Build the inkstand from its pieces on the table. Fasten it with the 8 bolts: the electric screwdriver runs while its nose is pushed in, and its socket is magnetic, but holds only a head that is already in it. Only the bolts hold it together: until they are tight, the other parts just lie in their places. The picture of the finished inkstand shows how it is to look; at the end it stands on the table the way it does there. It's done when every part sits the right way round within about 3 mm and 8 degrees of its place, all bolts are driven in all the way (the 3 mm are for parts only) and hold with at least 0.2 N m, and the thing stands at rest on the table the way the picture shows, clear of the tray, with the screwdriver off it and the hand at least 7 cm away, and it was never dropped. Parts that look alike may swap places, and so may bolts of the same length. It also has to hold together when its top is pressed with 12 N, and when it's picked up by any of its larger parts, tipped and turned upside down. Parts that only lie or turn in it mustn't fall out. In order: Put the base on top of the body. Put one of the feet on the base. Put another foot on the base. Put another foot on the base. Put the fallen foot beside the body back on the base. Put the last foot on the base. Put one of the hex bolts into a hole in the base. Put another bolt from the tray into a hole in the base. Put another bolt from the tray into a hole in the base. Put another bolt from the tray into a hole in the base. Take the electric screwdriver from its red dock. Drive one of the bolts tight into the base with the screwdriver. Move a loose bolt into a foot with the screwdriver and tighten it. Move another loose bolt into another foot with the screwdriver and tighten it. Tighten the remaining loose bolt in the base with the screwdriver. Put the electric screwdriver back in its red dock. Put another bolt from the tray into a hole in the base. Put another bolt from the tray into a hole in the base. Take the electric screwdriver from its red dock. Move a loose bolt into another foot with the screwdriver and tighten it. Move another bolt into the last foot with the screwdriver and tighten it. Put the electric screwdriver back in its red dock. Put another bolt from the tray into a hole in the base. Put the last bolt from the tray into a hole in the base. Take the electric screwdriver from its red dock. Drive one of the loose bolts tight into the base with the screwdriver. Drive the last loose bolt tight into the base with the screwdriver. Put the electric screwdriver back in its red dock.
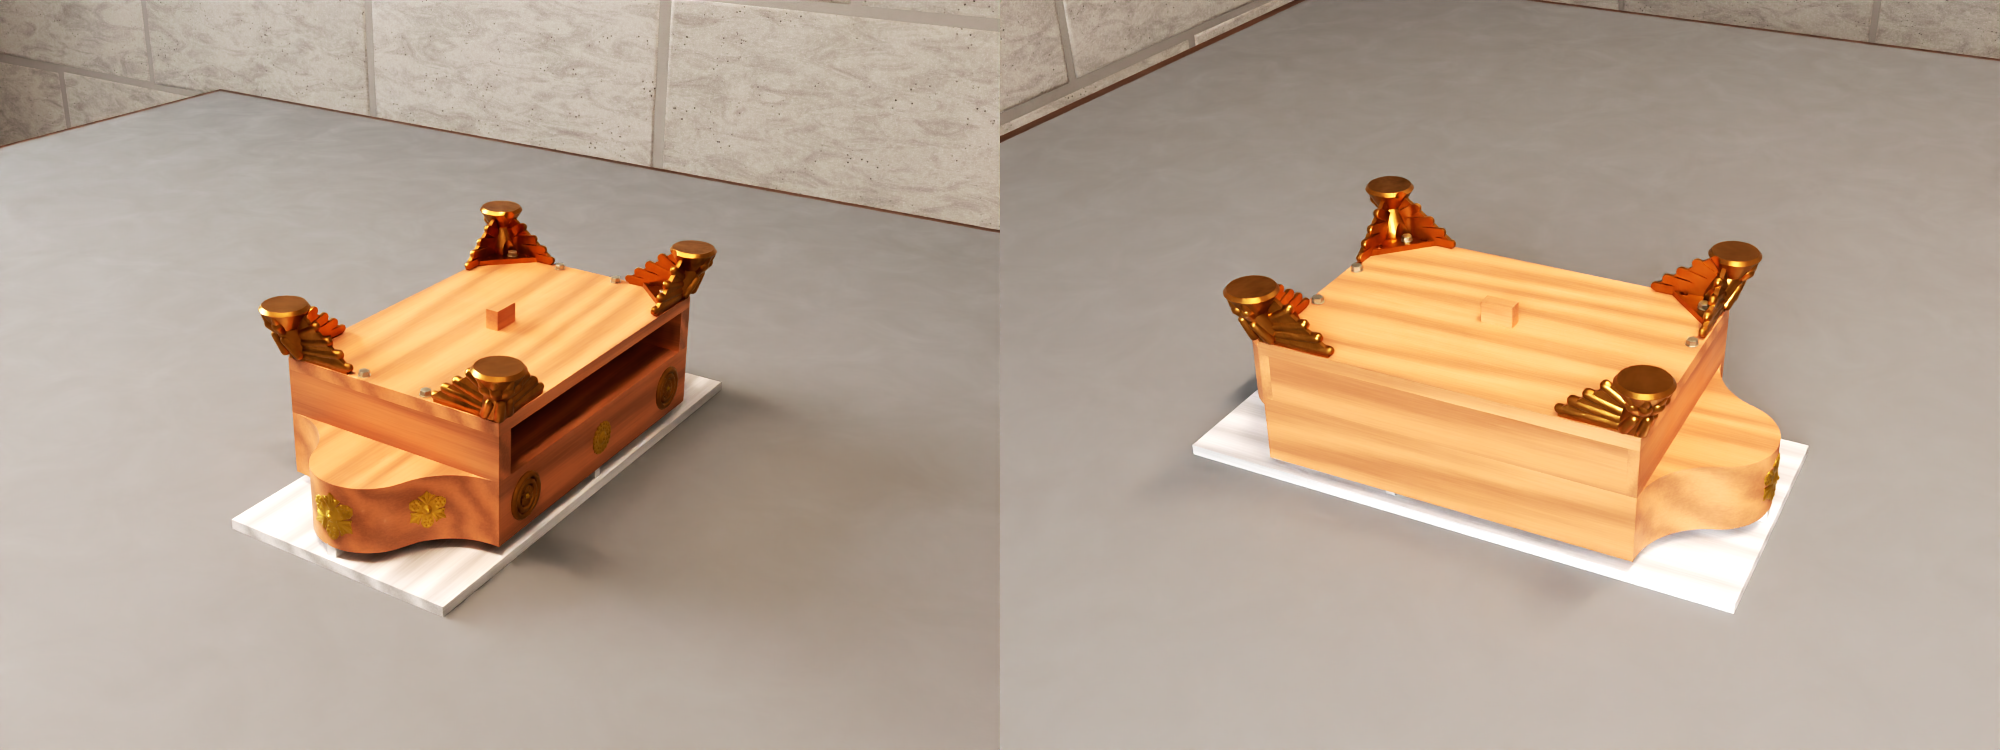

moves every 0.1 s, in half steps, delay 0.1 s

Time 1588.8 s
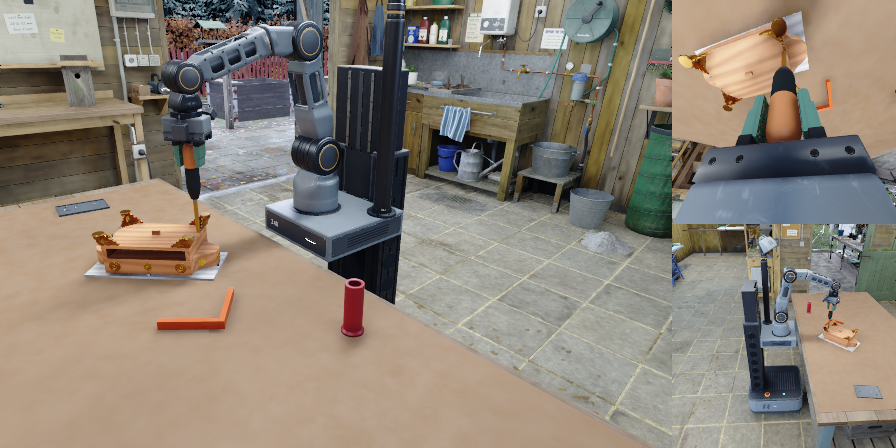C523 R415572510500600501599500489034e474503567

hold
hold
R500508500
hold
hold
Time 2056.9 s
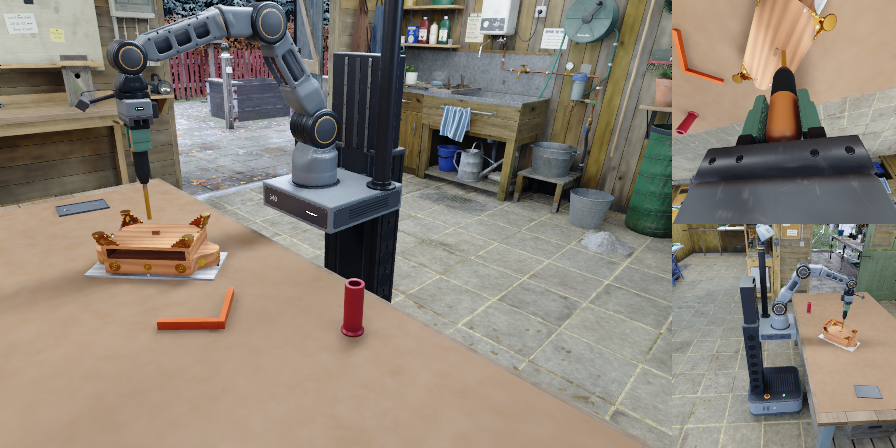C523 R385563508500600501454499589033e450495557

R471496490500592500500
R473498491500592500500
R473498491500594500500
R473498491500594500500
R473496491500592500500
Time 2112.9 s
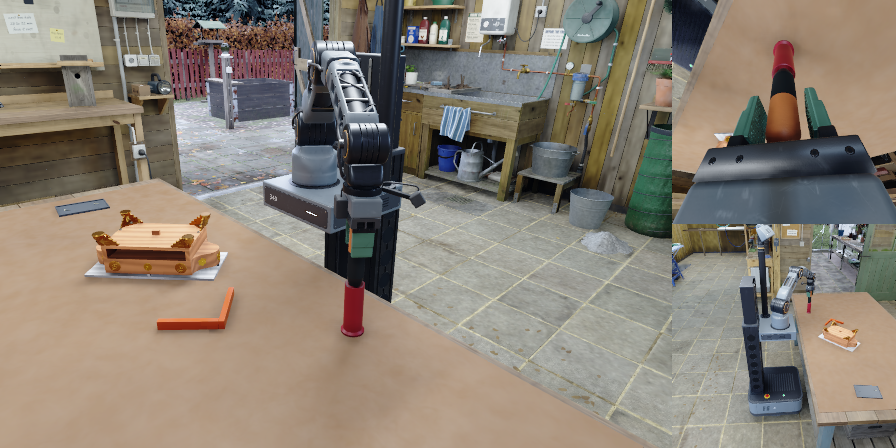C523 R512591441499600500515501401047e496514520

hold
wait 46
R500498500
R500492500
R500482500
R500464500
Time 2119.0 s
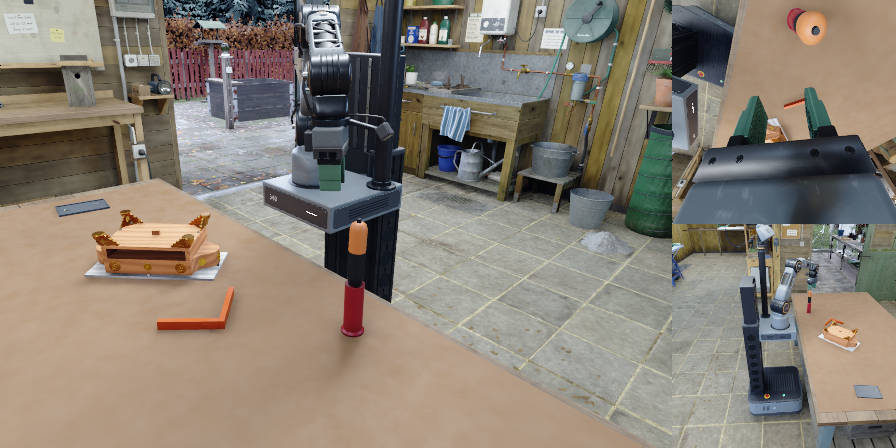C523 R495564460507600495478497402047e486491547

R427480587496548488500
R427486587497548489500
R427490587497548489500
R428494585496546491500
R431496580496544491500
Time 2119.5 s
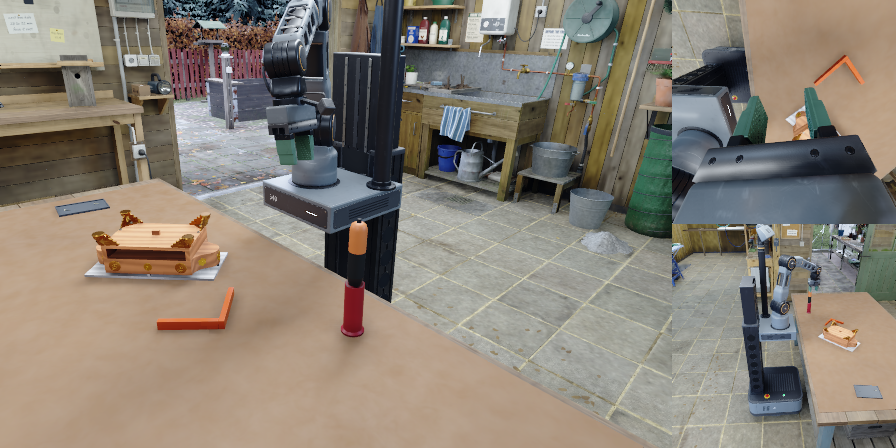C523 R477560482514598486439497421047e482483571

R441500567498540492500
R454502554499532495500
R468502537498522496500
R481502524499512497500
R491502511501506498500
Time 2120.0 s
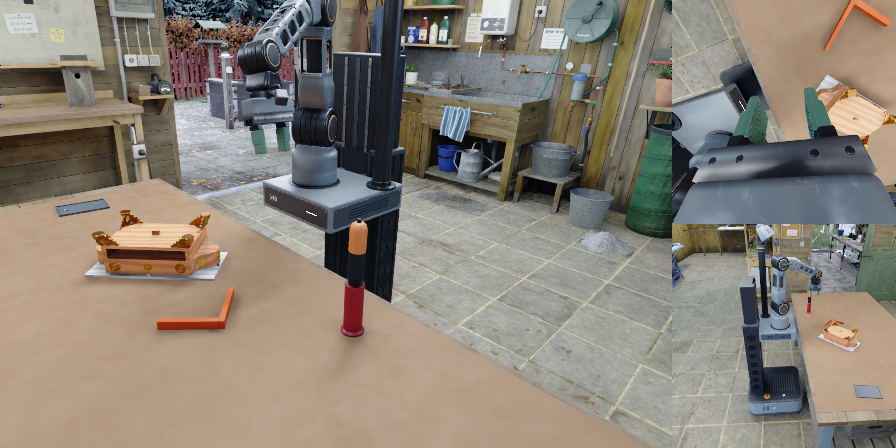C523 R465559496515597479419499441047e484482582

hold
hold
hold
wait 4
R497500501 B499500496
R492500502500502500500 B496500489
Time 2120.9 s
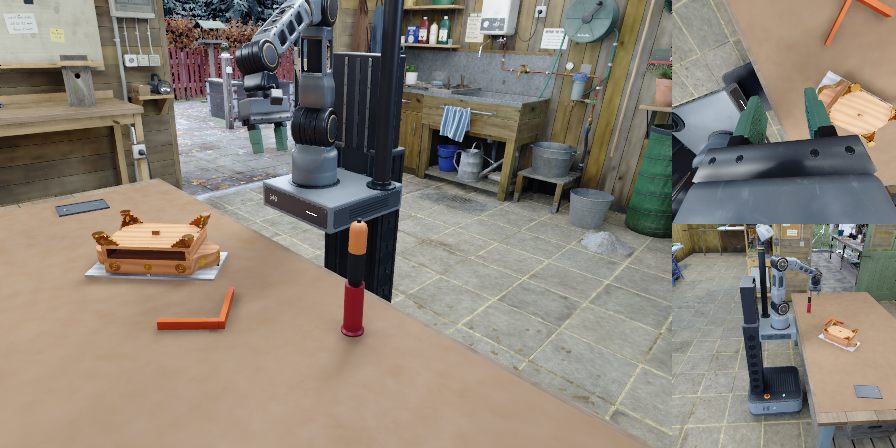C523 R464560497515597479418500443047e485482583

R485500505500504500500 B492500480
R480498509500506500500 B489500473
R477498512500506500500 B486500465
R477500512500508500500 B483501458
R477500512500508500500 B481501451
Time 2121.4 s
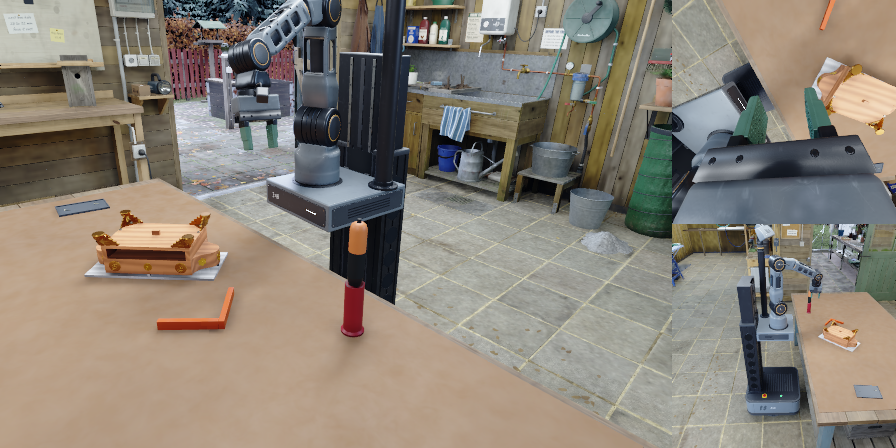C523 R455560506512597477411500454047e488482588

R479500511499506502500 B478501446
R481500512499506502500 B476501440
R483500513500506500500 B473502433
R485500514500506500500 B471502428
R486500512500506500500 B469502425
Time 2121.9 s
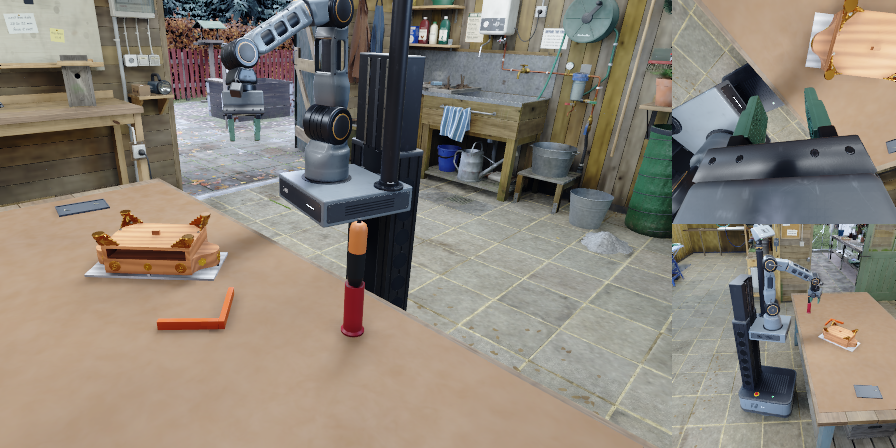C523 R442560528505597475402500480047e498482598

R490498513 B468502422
R491500511500504500500 B467503417
R491500511500504500500 B466503415
R492500509 B465503414
R497500505502502501500 B464503413
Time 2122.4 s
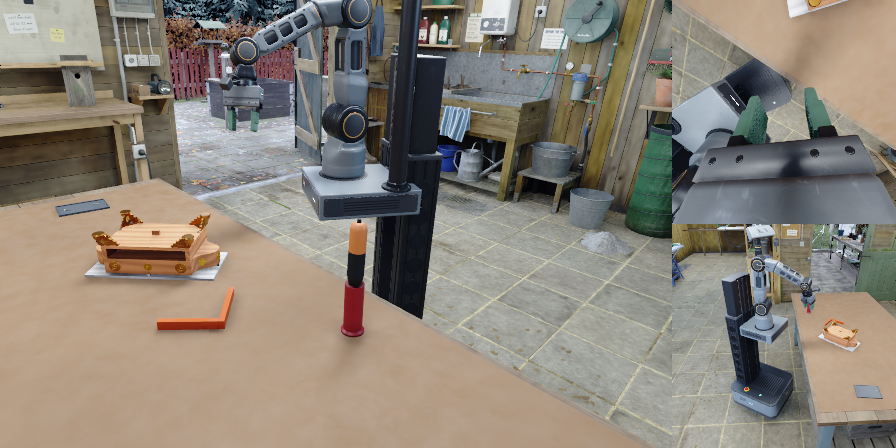C523 R437560560497597474401500513047e513482607

R498500503 B464503412
B465503414
R500500500 B465503415
R502500497 B466503416
R501500494 B467503419
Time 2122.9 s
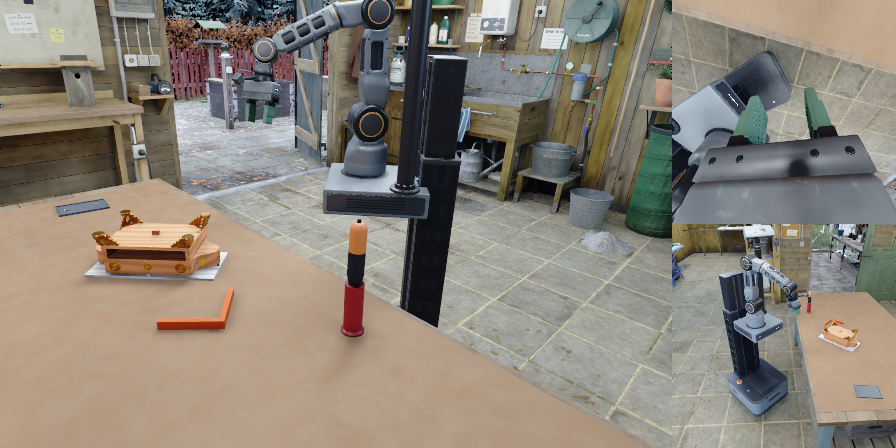C523 R445560591489597477410500544047e532482612

R500500493500498500500 B468503423
R499500490 B469503426
R501500487500496500500 B472502431
R499500486500496500500 B474502437
R497500482500494500500 B476502442
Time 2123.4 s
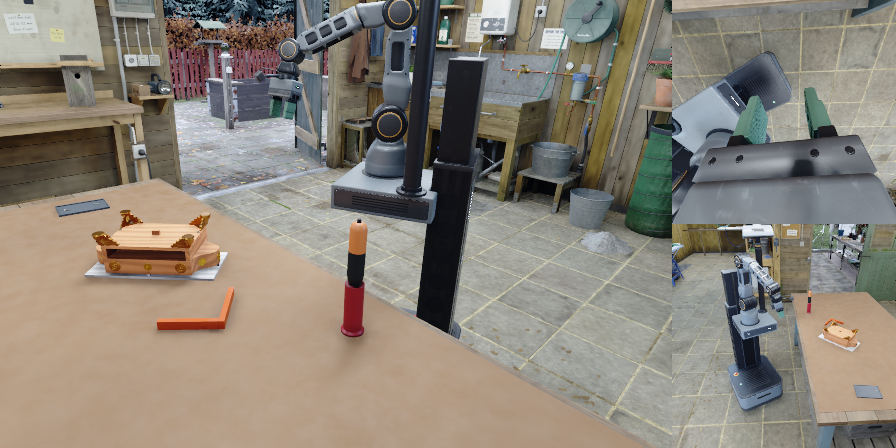C523 R459560612483597481424500565047e548482611

R499500483 B478502446
R497500482500494500500 B481502454
R496500479498494499500 B484501461
R496500476498494499500 B487501468
R496500476500494500500 B490501474
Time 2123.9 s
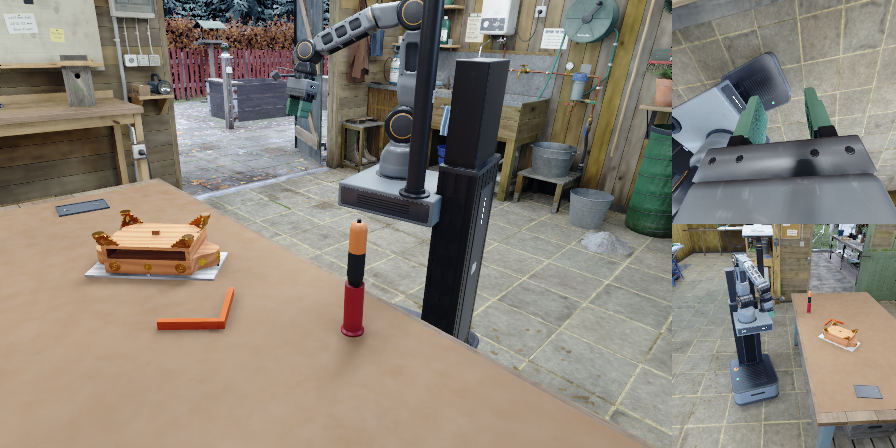C523 R469560619481597483432500574047e557482608

R495500478500494500500 B494501482
R494500475500492500500 B497501490
R494500475500492500500 B502501496
R496500479500494500500 B511501498
R497500486 B523501498
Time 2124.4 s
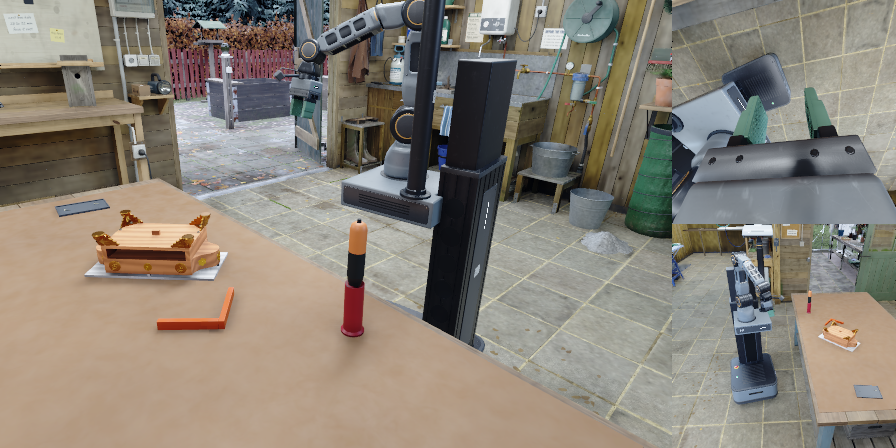C523 R470560616482597483431500572047e557482608

B535501494
R497502505 B545500491
R499500509 B554500491
B561500493
B566499494
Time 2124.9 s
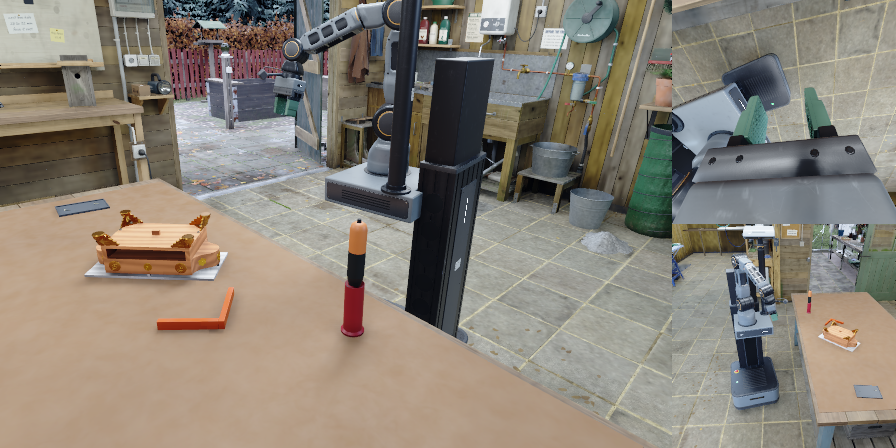C523 R452560627482597482430500571047e537482622

B568499494
R500502500 B568499495
R502500497 B565499497
B560499496
B554499497
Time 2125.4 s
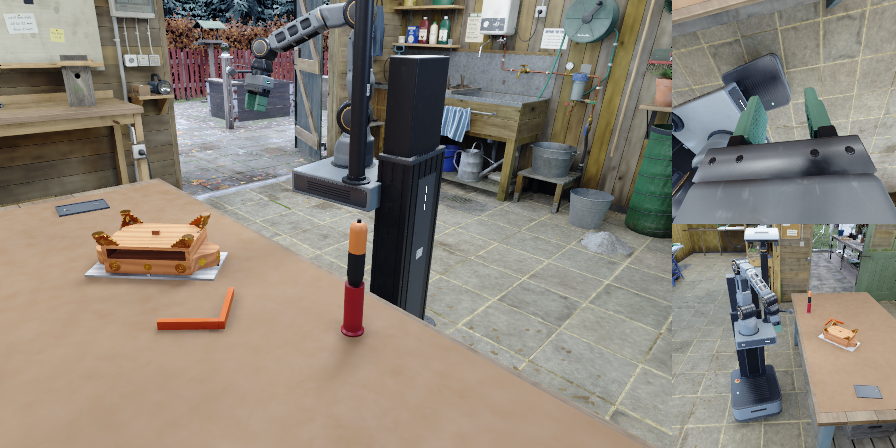C523 R424560648482597482431500572047e509482642

R501500498500498500500 B545499498
B533499499
R502498497 B521499500
R503498495
hold
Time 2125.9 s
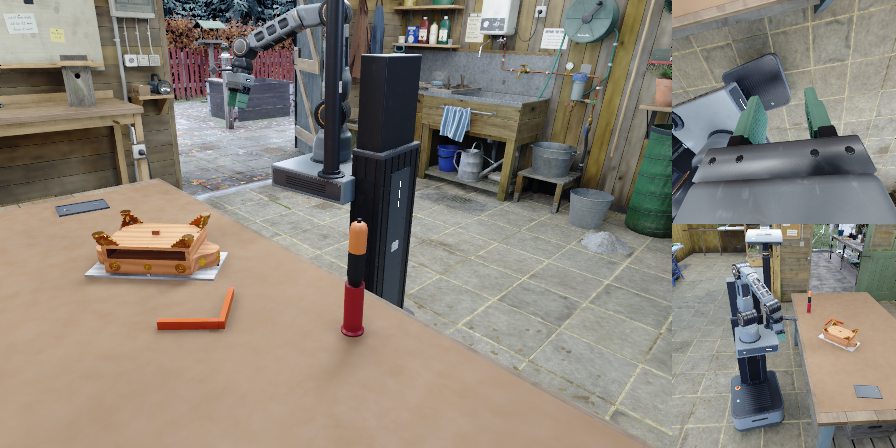C523 R410560659482597482430500572047e497482651

R500500496
hold
R497500501500498500500
hold
R502500501
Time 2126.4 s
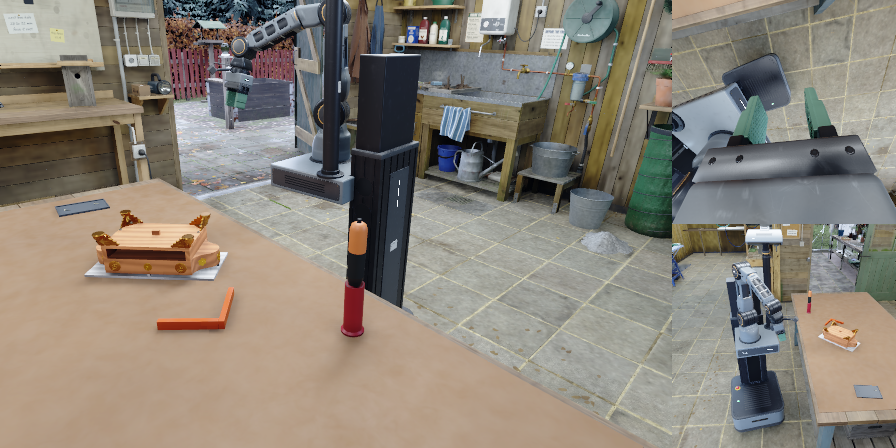C523 R410560658482597482430500571047e497482651

hold
hold
hold
B500500500
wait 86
B501500503
R499500495500498500500 B503500509
R498500487500496500500 B505500517
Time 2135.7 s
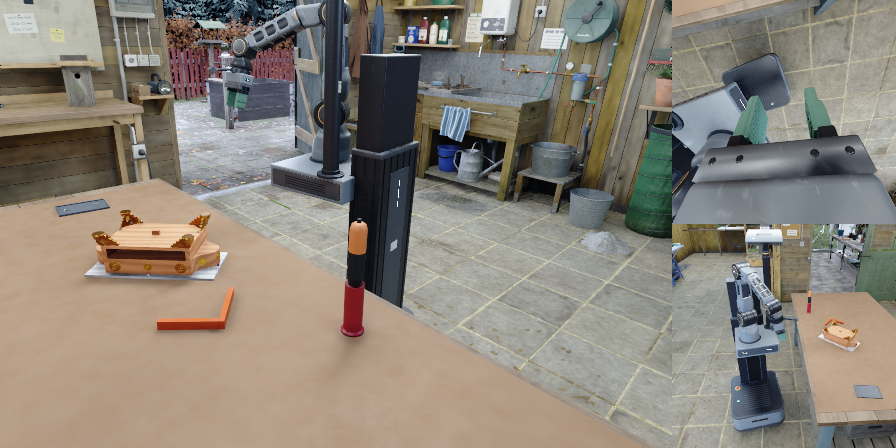C523 R410560658482597482429500571047e497482651

R496500479500494500500 B508500526
R497500475500492500500 B511500534
R497500475500492500500 B513500541
R498500476500494500500 B515501548
R502500478500494500500 B517501555
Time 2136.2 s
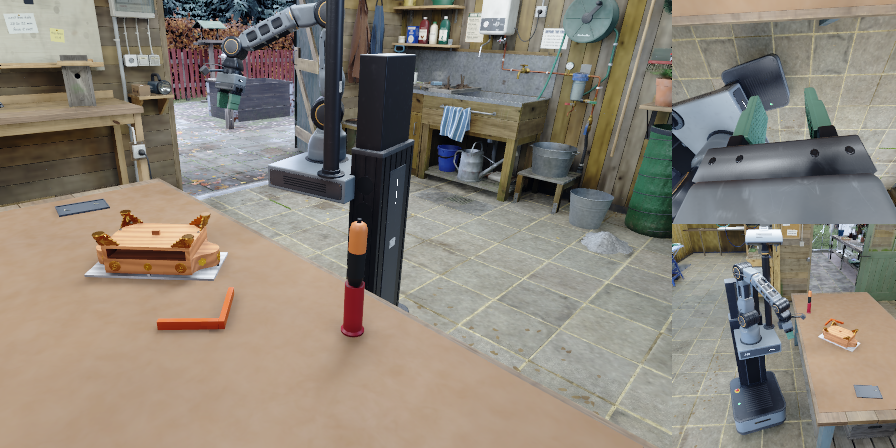C523 R404560644485597480418500558047e490482653

R502500478500492500500 B519501561
R502500480 B521501565
R504500481500494500500 B523502571
R503500483498494499500 B524502576
R503500483498494499500 B525502580
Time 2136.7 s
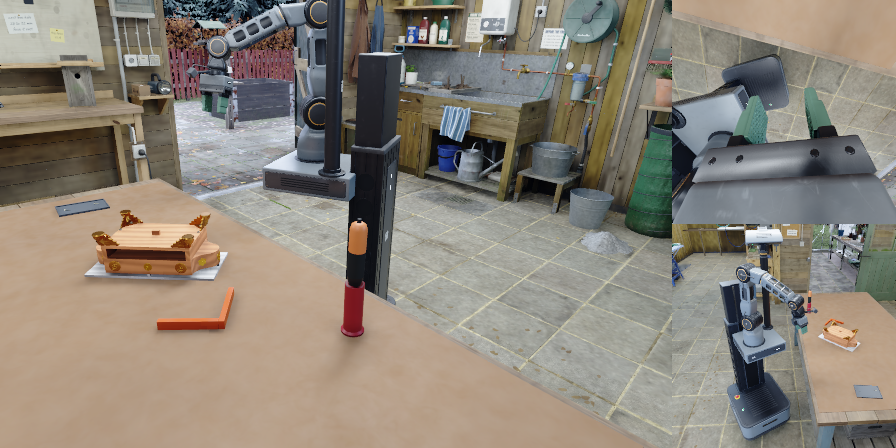C523 R399560620492597476405500532047e478482653

R506500487 B526502581
R506500490500498500500 B528502585
R504500493500498500500 B528502587
R504500493500496500500 B528502588
R503500495 B528503588
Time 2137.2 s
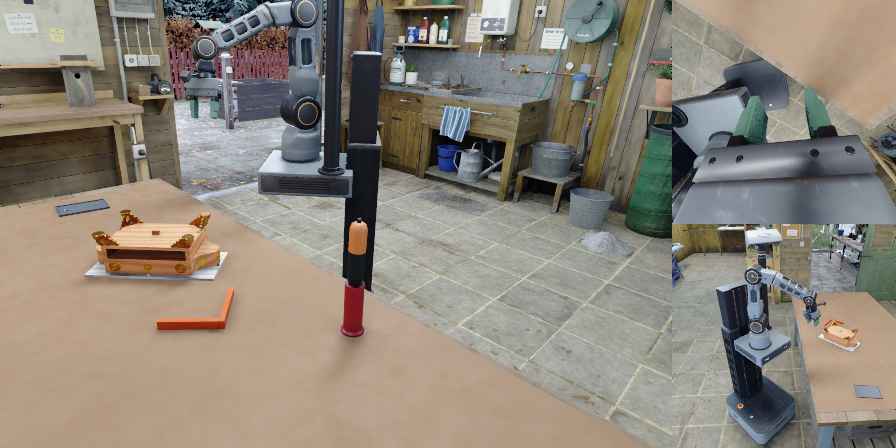C523 R400560592500597475400500499047e464482650

R502500497 B528503588
B528503586
R499500502 B527502582
R495500504500502500500 B526502580
R492500505 B525502578
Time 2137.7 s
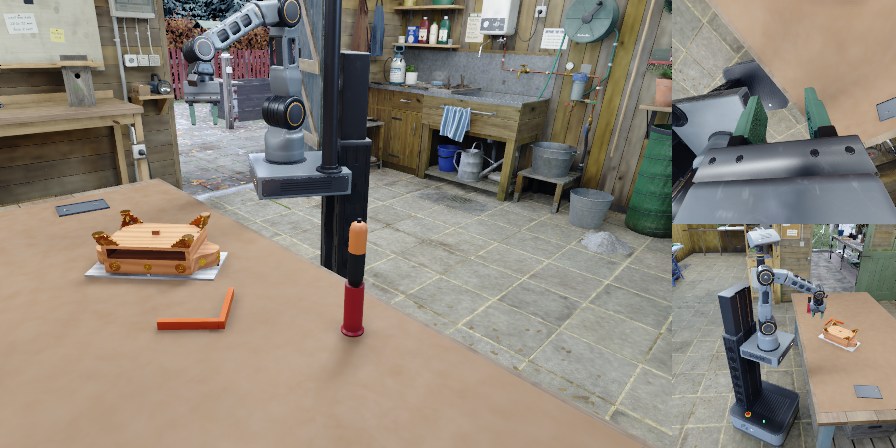C523 R409560567508597476405500468047e451482642

R495500504500504500500 B524502575
R492500505 B523502570
R489500507500504500500 B521502565
R485500505500504500500 B519502559
R484500507500506500500 B517501552
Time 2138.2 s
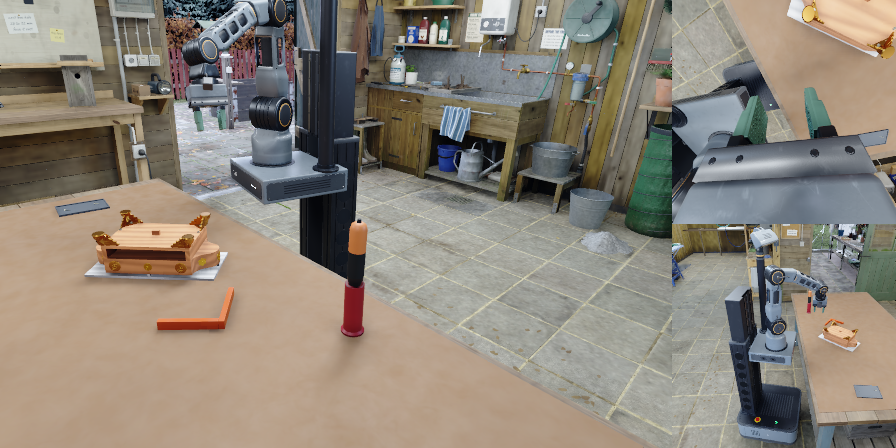C523 R418560550514597479415500447047e443482633

R481500508499506502500 B515501545
R479500508499506502500 B512501538
R481498508500506500500 B510501533
R482498506500506500500 B507501525
R478500505500506500500 B505501517
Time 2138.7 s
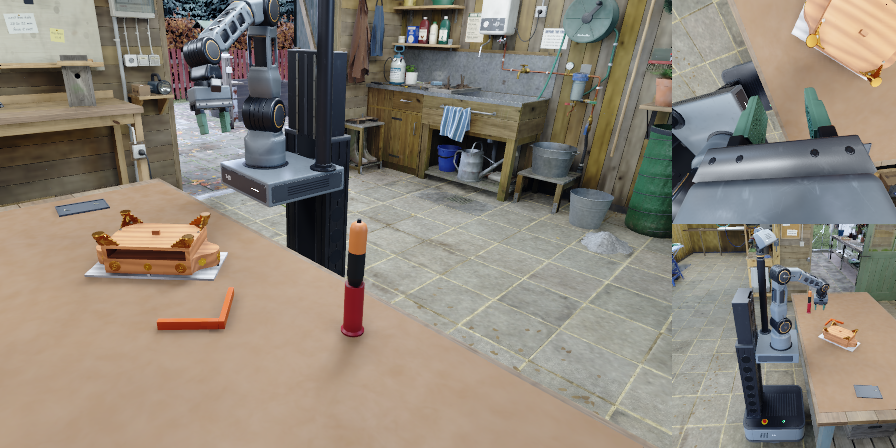C523 R422560543515597480420500440047e439482629

R476500509500508500500 B503501508
R476500509500508500500
R480500506500506500500
R486500503500504500500
R492500502
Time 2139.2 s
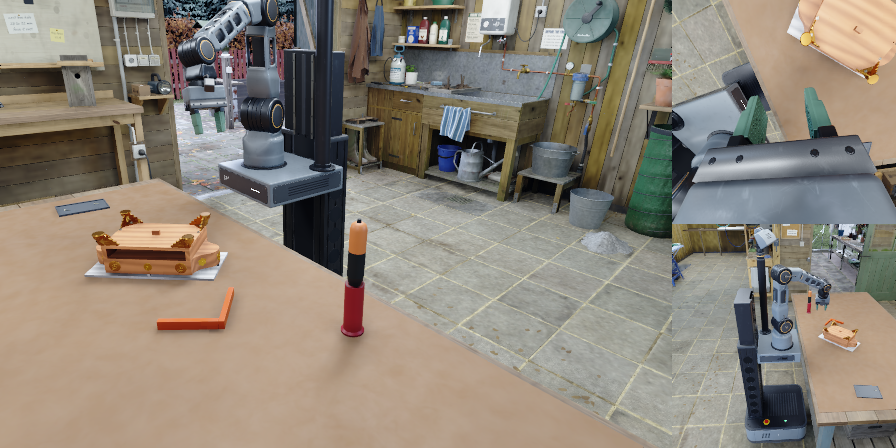C523 R418560543515597479418500443047e439482628

hold
hold
hold
hold
hold
hold
B500500500
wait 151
R497502501
R489504503500504500500
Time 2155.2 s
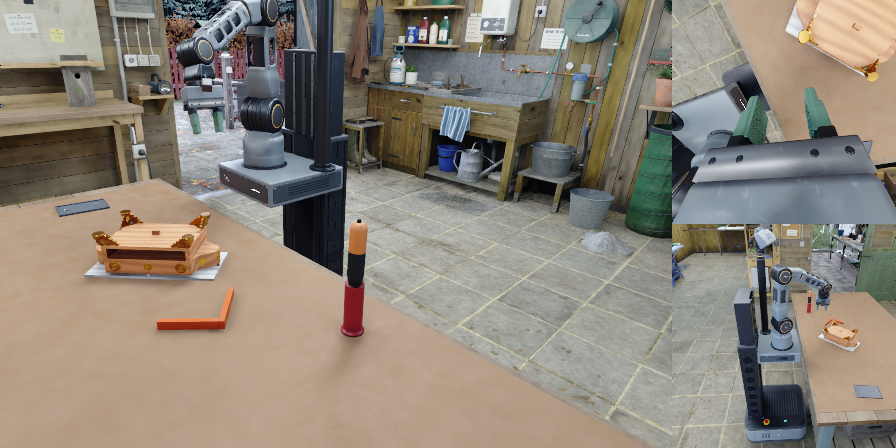C523 R417560543515597479418500443047e439482628

R475510506500510500503
R458520512500516500503
R441528516500524500497
R424536522500530500500
R414540527500536500492
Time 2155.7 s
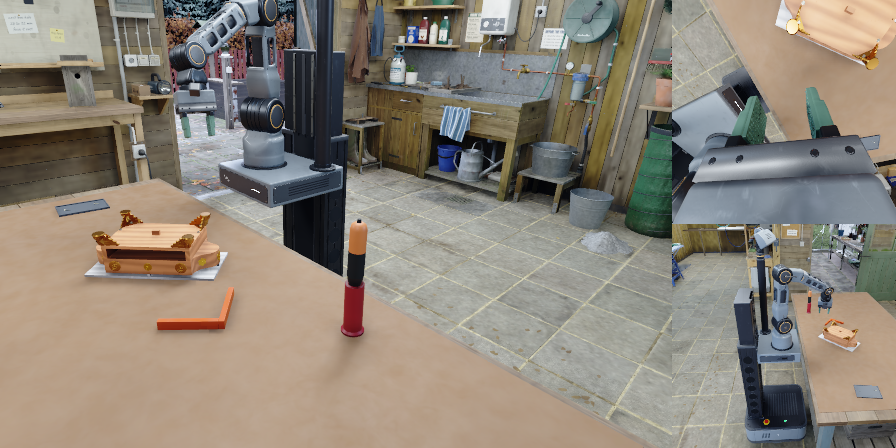C523 R407564546512597477411500455050e438482625

R406542532500538500500
R402544532502540501497
R399546532502540501500
R399546532501540503500
R399544532499540502500
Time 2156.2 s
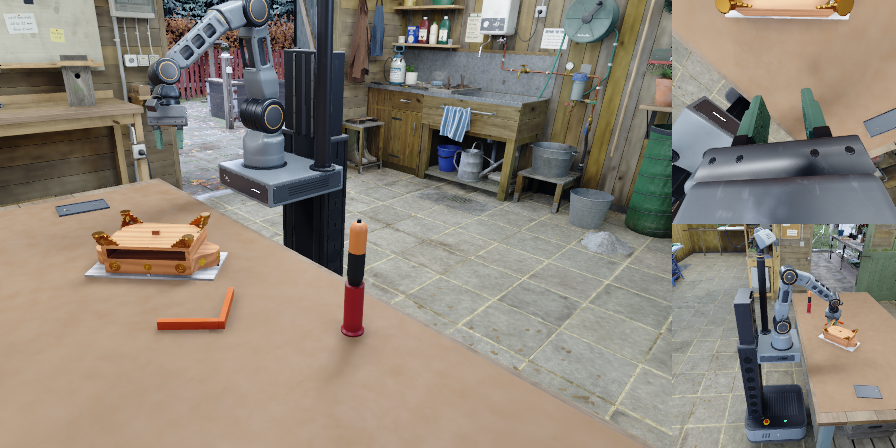C523 R382576554504597475401501487041e429483618

R397544531499540502496
R397544531502540501500
R399544535502540501500
R401544536501540503500
R399544535501540503497
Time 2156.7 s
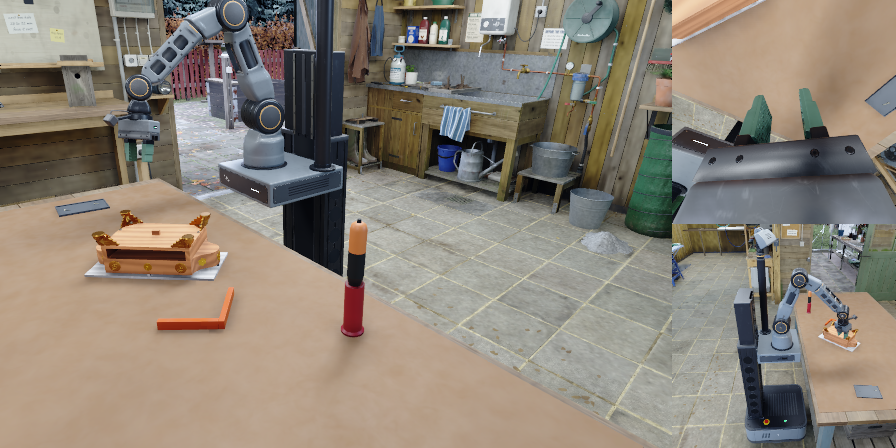C523 R356587562495597475403501523037e413488612

R399544532500538500500
R399544532500538500500
R400544533501540503500
R400546533501540503496
R399546532500540500500
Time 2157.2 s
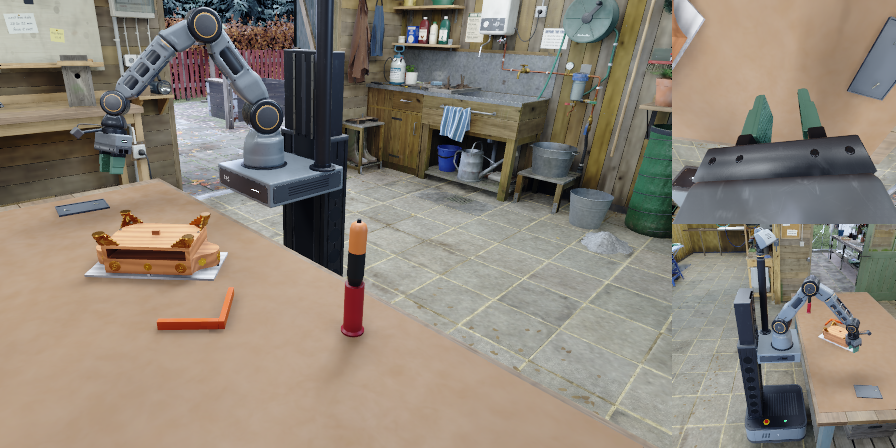C523 R331599571486597479416500555030e395498609

R399546532500540500500
R399546532501540503500
R400546533501540503496
R399544532499540502500
R399544532500540500500
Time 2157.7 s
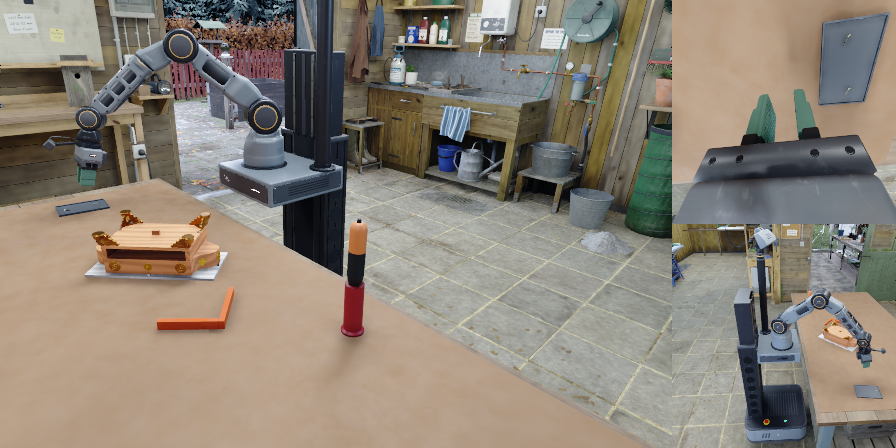C523 R305611580480597485440500580026e378515609

R402544532502538501500
R411546528501536503497
R426544526501532503500
R444544520499524502500
R461542514499516502500
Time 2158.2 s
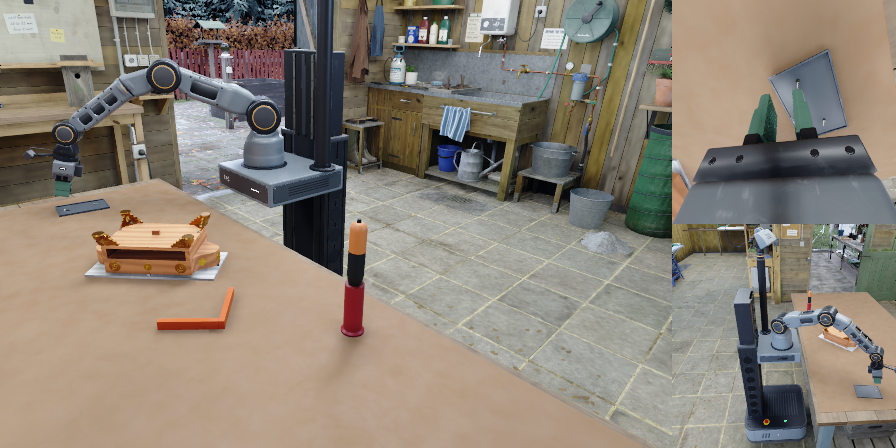C523 R283623587476597493468499595023e366537610

R477538507501510503500
R489530503502504501500
R498522499
R500516500
R501510498
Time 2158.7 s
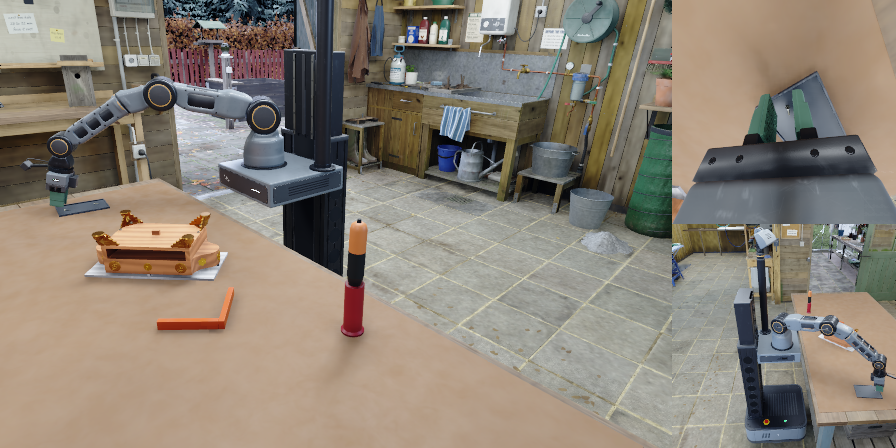C523 R279631589476597494474499597023e364545610

hold
hold
hold
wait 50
R499500502500500500496
R499502502
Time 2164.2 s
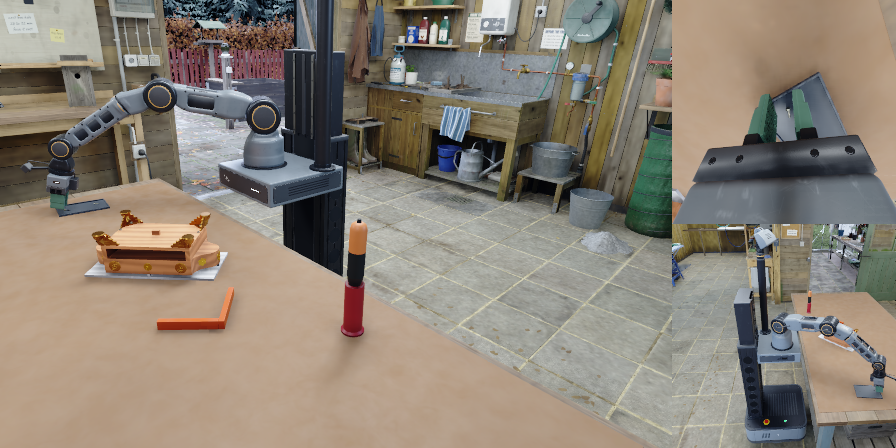C523 R279632589475597494474499597023e364545610

R499504502500500500489
R499506502
R499506502500500500488
R500508500
R500508500
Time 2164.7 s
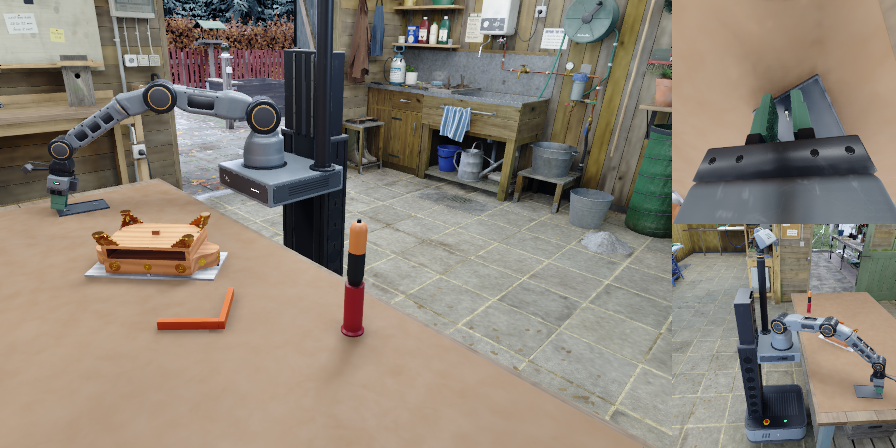C523 R278633589475597494474499597011e364546610

R500508500
R500506500
R500504500
R500504500
R500504500
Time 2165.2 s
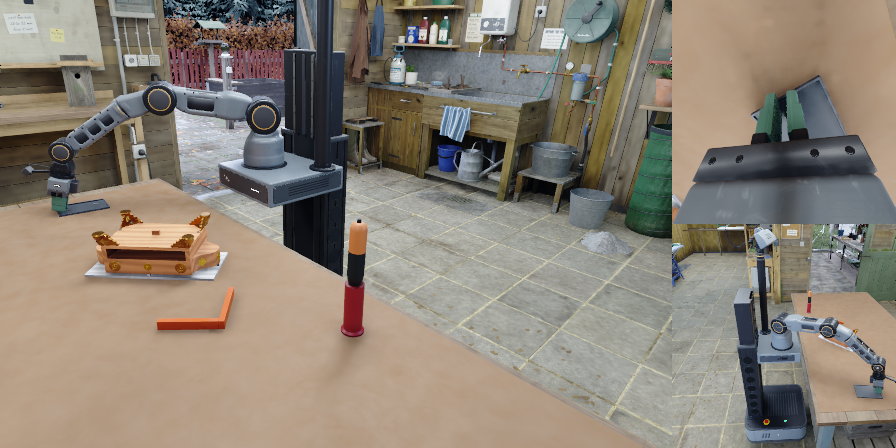C523 R278635589475597494474499597011e364548610

R502504501
R500504500
R502506501
hold
hold
R500500500
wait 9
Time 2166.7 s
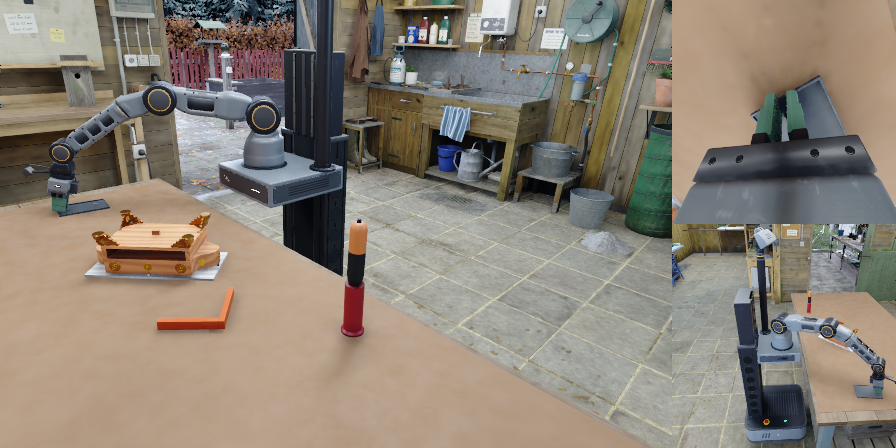C523 R278635589475597494474499597011e364548610

hold
hold
hold
hold
hold
hold
hold
hold
hold
hold
hold
R500500500500500500489
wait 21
R500496500
R502492501500498500500
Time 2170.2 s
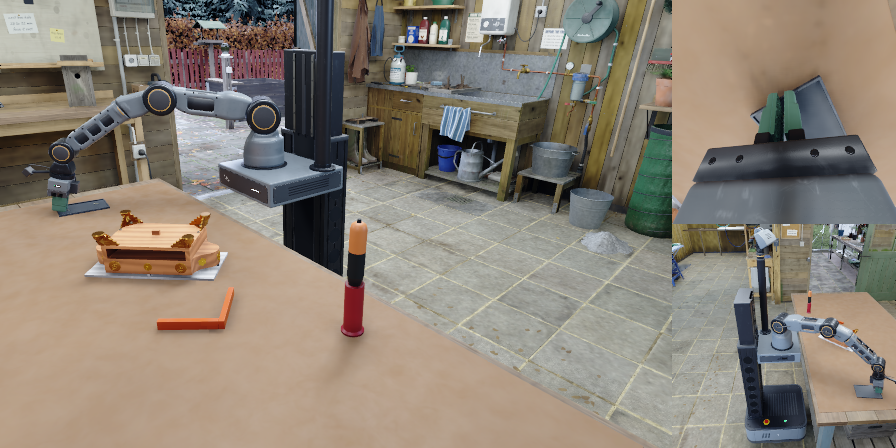C523 R278635589476597494474499597006e364547610

R502486501500494500500
R506482501500486500500
R509480501500474500500
R512478500500460500500
R518482501501448498500
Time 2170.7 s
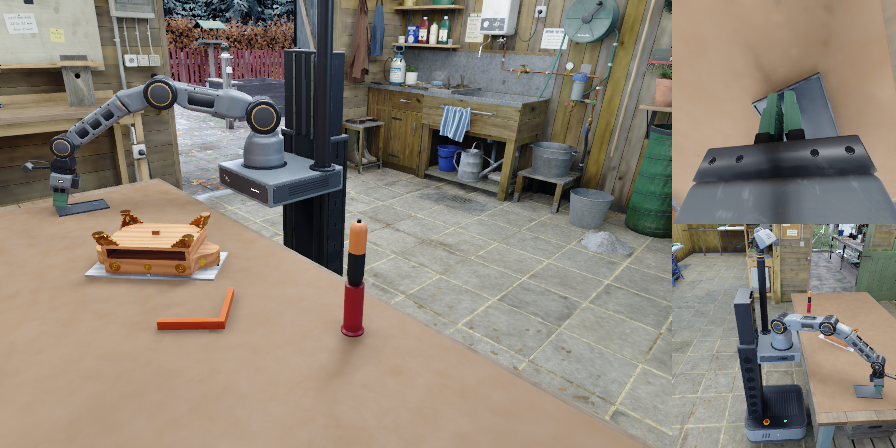C523 R280630589477597490457499590006e364542611

R521482501501440498500
R522486502500436500500
R522488502498434499500
R525494501498434499500
R522496502500434500500
